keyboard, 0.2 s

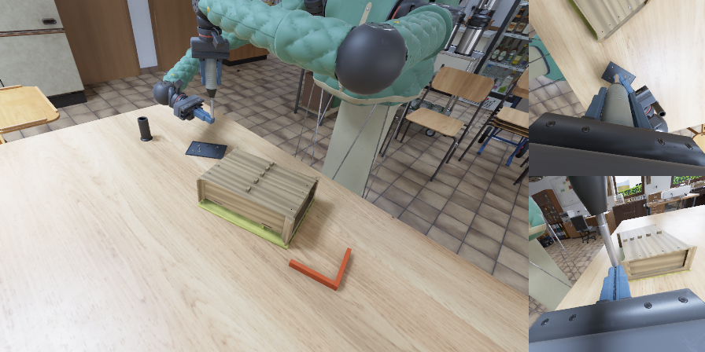R -151 458 864, 86 20 -46, -47 0 -88, 2. L -142 316 859, 0 100 -1, -98 0 -21, 37. Base. Camera 621, 6 63 78, 100 -9 0

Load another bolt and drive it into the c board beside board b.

R> x1 L> w1 x10
